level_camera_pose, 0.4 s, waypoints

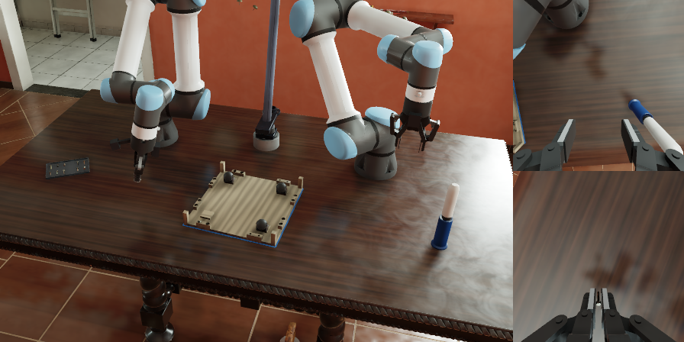R -372 963 1403, -24 97 -3, -13 0 99, 6. L 448 799 1325, 0 100 0, 94 0 -33, 56. Camera 1075, 0 56 83, 100 -1 0
R407741601476597497487500599006 L612700581500600500594500467056

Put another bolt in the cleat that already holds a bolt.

R421741591492600496462500592000
